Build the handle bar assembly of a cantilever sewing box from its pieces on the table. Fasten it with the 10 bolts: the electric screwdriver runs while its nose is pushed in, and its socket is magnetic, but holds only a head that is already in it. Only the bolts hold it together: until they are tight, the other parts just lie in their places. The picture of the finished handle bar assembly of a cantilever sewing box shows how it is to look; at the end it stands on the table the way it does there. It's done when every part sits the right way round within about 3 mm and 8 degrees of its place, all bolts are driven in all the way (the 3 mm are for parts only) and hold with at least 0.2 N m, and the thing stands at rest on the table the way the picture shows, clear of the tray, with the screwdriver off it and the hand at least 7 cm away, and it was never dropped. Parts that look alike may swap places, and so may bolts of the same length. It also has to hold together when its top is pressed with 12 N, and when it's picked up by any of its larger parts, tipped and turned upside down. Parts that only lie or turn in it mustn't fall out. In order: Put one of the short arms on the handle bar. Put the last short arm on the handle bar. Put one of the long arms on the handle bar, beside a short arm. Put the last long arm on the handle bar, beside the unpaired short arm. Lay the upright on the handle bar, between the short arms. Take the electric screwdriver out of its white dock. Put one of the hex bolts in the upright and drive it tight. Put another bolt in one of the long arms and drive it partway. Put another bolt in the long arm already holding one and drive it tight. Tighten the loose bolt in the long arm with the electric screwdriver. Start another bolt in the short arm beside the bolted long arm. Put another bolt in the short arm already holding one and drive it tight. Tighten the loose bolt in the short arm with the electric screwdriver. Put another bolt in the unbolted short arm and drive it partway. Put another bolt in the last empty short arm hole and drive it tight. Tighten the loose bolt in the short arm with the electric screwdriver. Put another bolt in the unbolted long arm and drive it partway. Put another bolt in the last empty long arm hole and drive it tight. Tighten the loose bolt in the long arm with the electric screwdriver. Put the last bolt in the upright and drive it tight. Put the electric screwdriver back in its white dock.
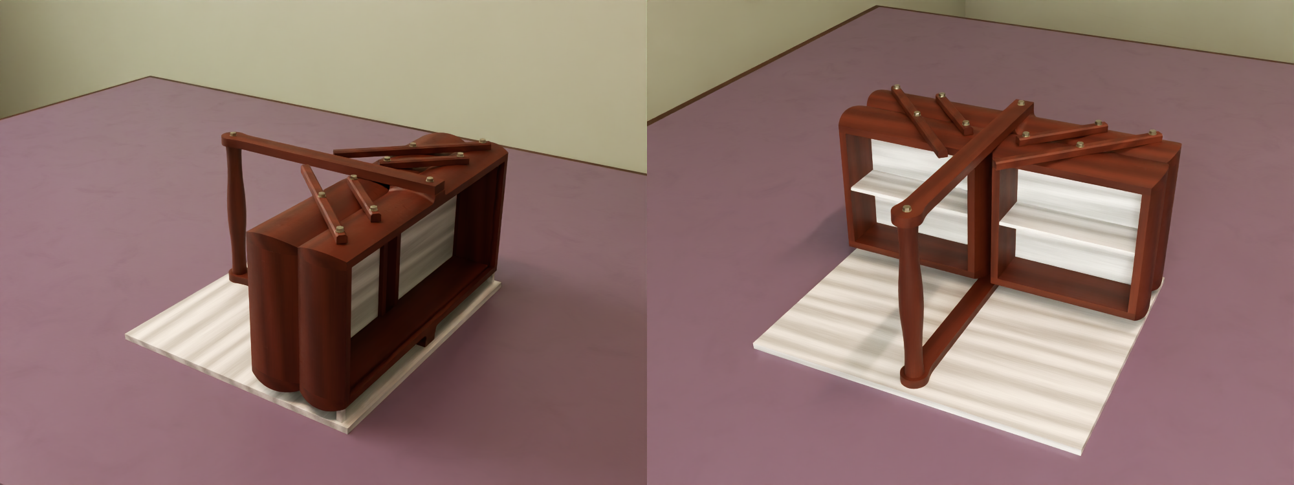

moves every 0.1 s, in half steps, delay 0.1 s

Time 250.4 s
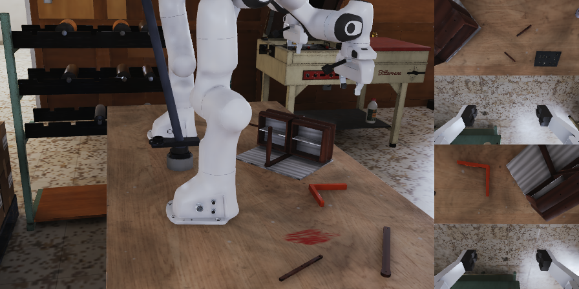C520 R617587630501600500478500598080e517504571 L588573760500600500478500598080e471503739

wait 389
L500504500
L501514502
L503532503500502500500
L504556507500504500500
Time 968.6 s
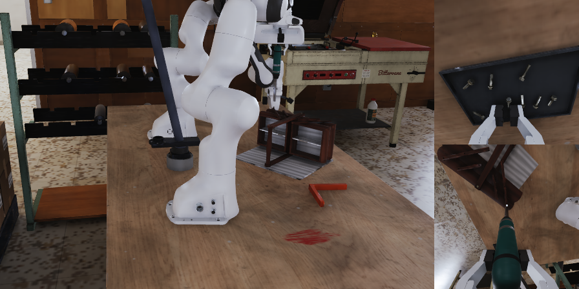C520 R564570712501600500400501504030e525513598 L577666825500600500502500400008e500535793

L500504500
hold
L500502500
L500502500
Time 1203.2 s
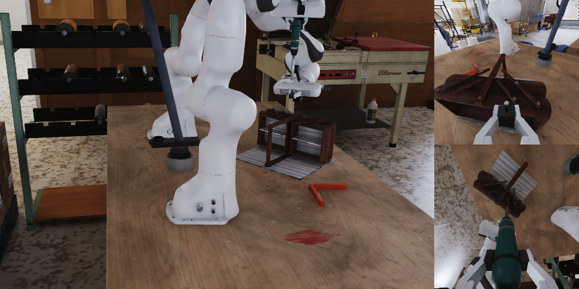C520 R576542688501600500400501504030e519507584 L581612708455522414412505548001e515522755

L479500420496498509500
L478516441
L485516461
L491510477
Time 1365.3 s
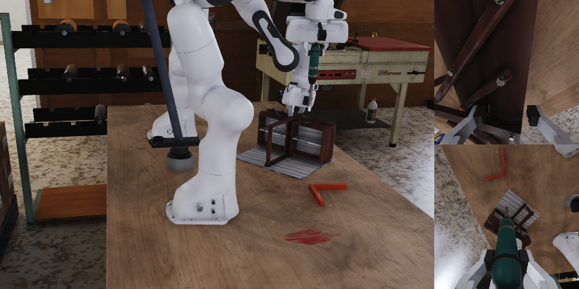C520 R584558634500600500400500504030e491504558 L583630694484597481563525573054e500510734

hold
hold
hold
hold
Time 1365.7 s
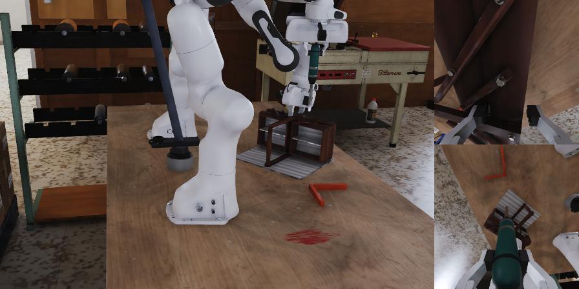C520 R584558634500600500400500504030e491504558 L583630694484597481563525573054e500510734

hold
hold
hold
hold
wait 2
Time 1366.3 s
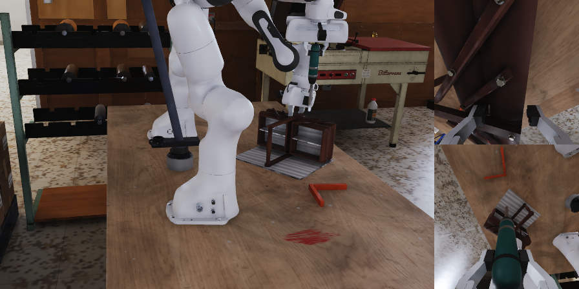C520 R584558634500600500400500504030e491504558 L583630694484597481563525573054e500510734

hold
hold
hold
hold
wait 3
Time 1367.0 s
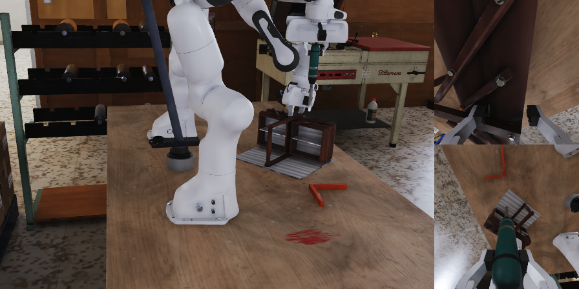C520 R584558634500600500400500504030e491504558 L583630694484597481563525573054e500510734

hold
hold
hold
hold
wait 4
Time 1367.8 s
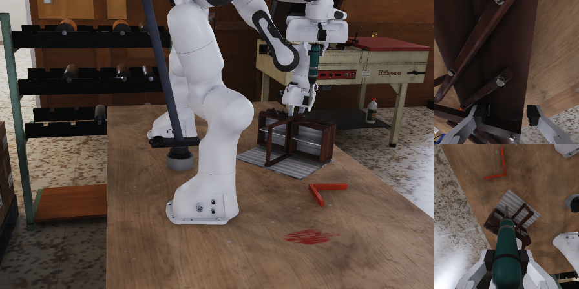C520 R584558634500600500400500504030e491504558 L583630694484597481563525573054e500510734

hold
hold
hold
hold
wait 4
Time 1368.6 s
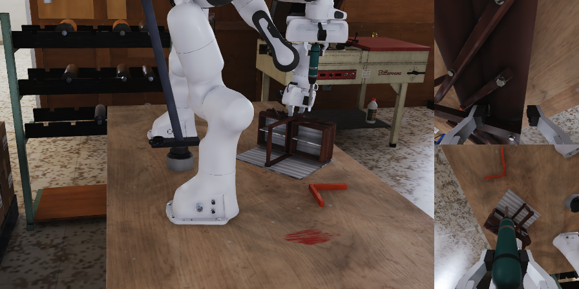C520 R584558634500600500400500504030e491504558 L583630694484597481563525573054e500510734

hold
hold
hold
hold
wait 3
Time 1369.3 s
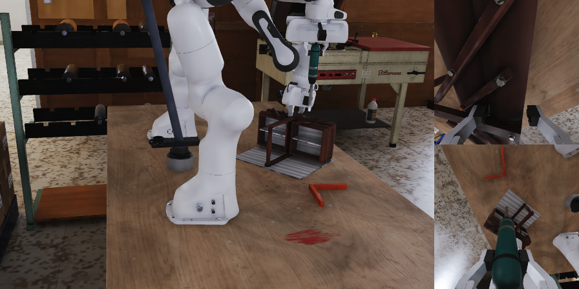C520 R584558634500600500400500504030e491504558 L583630694484597481563525573054e500510734

hold
hold
hold
hold
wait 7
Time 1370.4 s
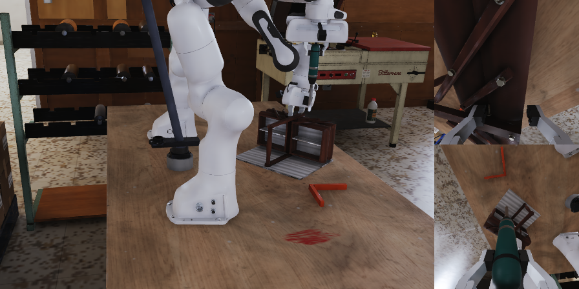C520 R584558634500600500400500504030e491504558 L583630694484597481563525573054e500510734

hold
hold
hold
hold
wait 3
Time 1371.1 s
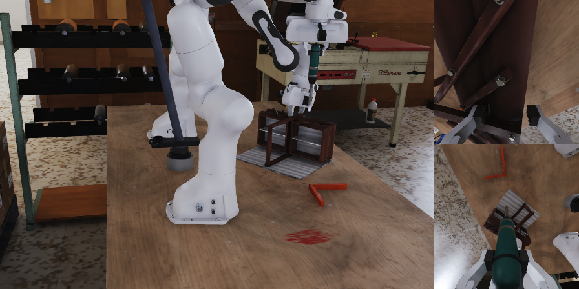C520 R584558634500600500400500504030e491504558 L583630694484597481563525573054e500510734

hold
hold
hold
hold
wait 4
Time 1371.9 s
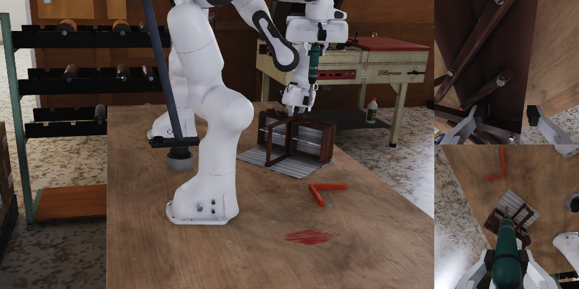C520 R584558634500600500400500504030e491504558 L583630694484597481563525573054e500510734

hold
hold
hold
hold
hold
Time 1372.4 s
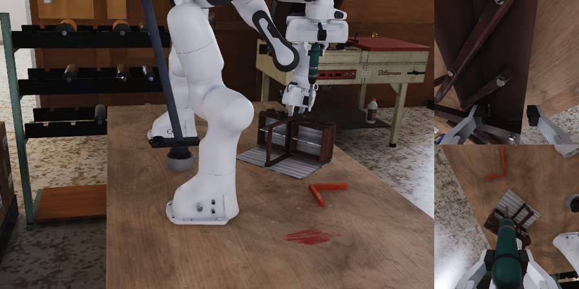C520 R584558634500600500400500504030e491504558 L583630694484597481563525573054e500510734

hold
hold
hold
hold
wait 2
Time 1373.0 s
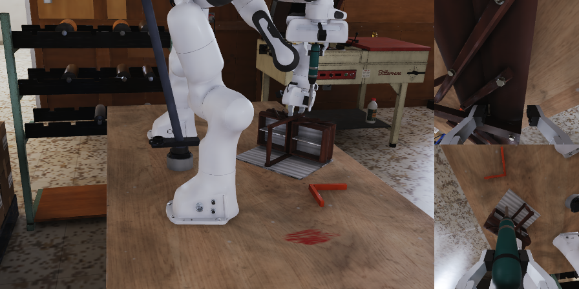C520 R584558634500600500400500504030e491504558 L583630694484597481563525573054e500510734

hold
hold
hold
hold
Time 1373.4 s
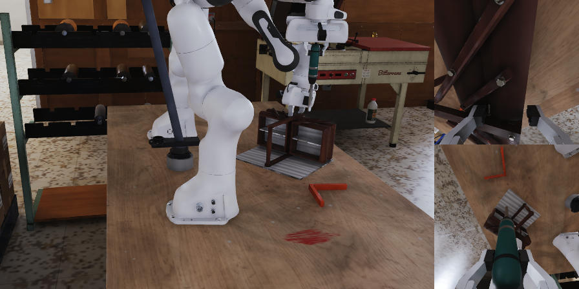C520 R584558634500600500400500504030e491504558 L583630694484597481563525573054e500510734

hold
hold
hold
hold
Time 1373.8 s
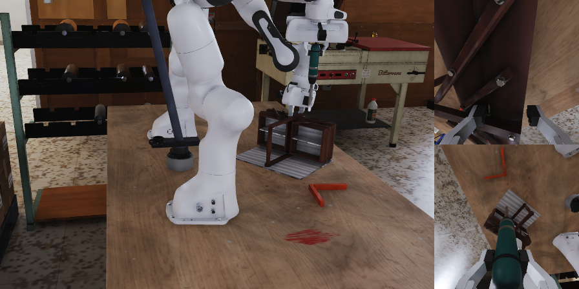C520 R584558634500600500400500504030e491504558 L583630694484597481563525573054e500510734

hold
hold
hold
hold
